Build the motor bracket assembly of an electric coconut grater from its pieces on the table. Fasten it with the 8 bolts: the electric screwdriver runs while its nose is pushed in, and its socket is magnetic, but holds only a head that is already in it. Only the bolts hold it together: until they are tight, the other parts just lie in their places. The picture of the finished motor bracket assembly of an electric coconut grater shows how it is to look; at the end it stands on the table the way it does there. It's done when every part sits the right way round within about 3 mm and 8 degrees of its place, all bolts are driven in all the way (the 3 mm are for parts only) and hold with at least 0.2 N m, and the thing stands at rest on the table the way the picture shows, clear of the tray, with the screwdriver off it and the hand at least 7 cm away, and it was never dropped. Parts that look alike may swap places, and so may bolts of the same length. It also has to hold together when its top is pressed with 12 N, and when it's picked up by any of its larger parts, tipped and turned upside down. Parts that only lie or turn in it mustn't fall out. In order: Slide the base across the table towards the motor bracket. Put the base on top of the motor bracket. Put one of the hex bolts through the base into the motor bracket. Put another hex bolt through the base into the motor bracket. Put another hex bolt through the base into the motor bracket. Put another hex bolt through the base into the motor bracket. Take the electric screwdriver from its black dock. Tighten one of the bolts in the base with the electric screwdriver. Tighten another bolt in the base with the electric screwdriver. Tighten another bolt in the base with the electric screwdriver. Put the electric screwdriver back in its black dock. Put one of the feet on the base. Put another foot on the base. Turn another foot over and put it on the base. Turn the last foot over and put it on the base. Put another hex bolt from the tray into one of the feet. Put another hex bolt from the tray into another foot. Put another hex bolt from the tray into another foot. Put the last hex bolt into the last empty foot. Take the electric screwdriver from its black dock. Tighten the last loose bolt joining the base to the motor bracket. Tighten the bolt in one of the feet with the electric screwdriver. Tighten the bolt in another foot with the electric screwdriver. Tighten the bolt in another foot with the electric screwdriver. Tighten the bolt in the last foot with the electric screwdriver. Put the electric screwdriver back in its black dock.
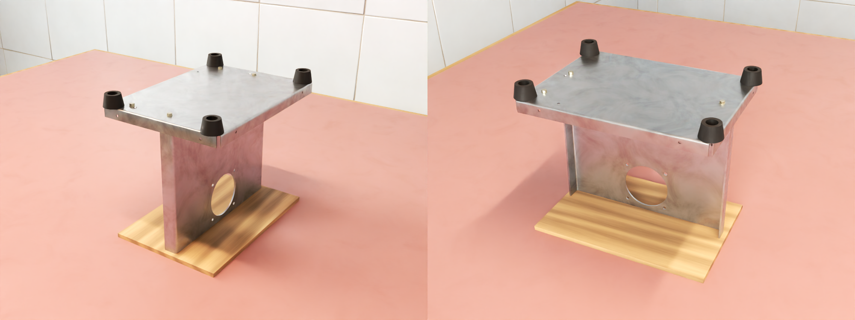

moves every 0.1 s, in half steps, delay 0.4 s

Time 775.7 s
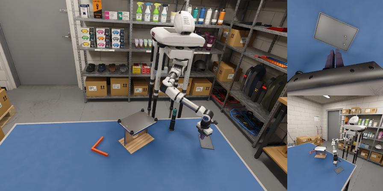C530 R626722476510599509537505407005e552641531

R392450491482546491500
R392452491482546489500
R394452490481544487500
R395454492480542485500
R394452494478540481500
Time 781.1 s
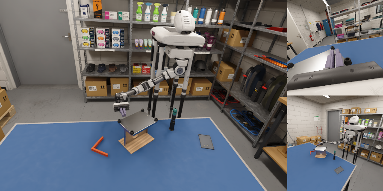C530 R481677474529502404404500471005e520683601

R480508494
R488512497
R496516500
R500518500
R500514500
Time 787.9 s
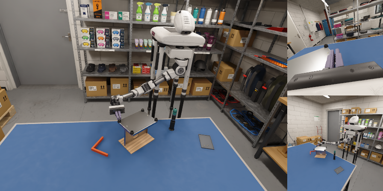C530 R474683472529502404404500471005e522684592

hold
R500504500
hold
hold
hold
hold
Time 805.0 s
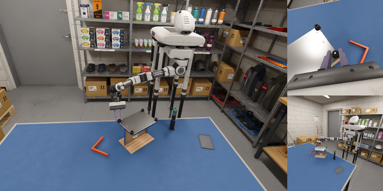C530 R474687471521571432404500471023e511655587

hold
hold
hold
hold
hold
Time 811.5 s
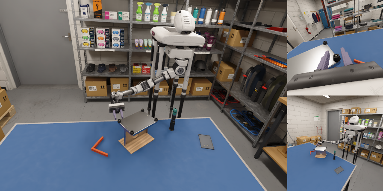C530 R474682472529522407404500470036e517677594

R500504500544502515500
R500504500536502512500
R500502500526500508500
R499500498515500504500
R500502500507500501500
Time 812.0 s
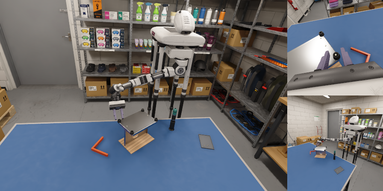C530 R474684471523561424404500471036e511659591

hold
R500500500
hold
hold
hold
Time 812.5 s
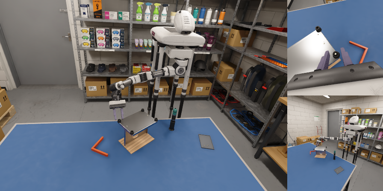C530 R474684471521571432404501471036e510653587

R500502500
R499508498
R501514497
R501518497
R502514499
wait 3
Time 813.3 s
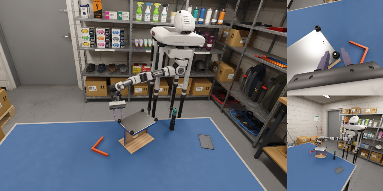C530 R474686471521571432404500471036e511654586

hold
hold
R500500500500500500485
hold
hold
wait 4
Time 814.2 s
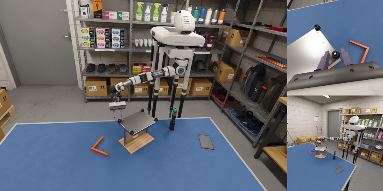C530 R474687471521571432404500471024e511655587

hold
hold
hold
hold
hold
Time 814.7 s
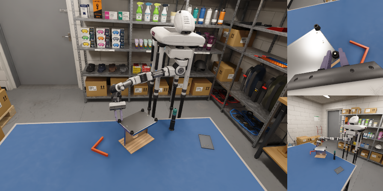C530 R474687471521571432404500471023e511655587

hold
hold
hold
hold
hold
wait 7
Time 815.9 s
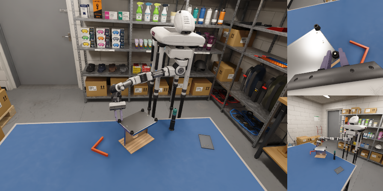C530 R474687471521571432404500471023e511655587

hold
hold
hold
hold
R501500497
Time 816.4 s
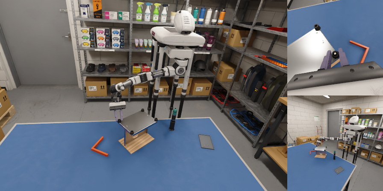C530 R474687471521571432404500471023e511655587

hold
R501500497
hold
hold
hold
R498500501
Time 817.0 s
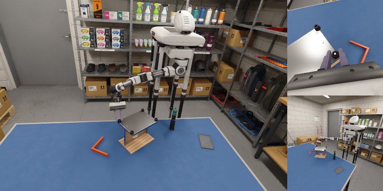C530 R474687471521571432404500471023e511655586

hold
hold
hold
hold
hold
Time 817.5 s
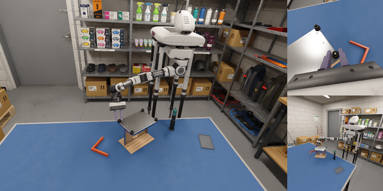C530 R474687471521571432404500471023e511655586

hold
hold
hold
hold
hold
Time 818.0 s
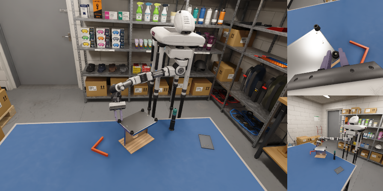C530 R474687471521571432404500471023e511655586

hold
hold
hold
hold
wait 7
R501500502
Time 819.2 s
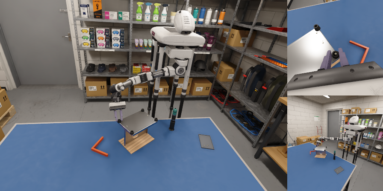C530 R474687471521571432404500471023e511655586

hold
hold
hold
hold
hold
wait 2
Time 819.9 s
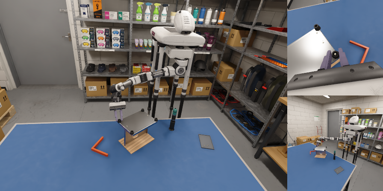C530 R474687471521571432404500471023e511655586

hold
hold
hold
hold
hold
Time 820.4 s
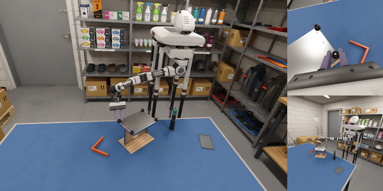C530 R474687471521571432404500471023e511655586

hold
hold
hold
hold
hold
